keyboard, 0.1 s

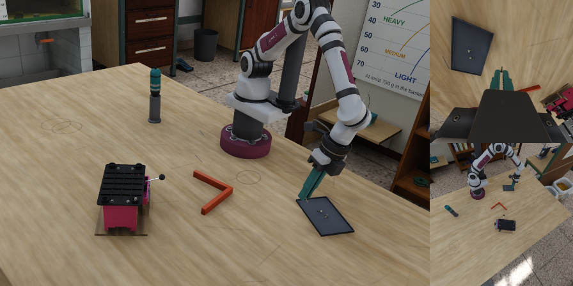R 283 607 858, -23 97 9, -83 -14 -54, 6. Camera 699, 5 49 87, 100 -9 0

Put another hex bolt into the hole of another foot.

> a21 r7 w3 i2 q3 j3 x6
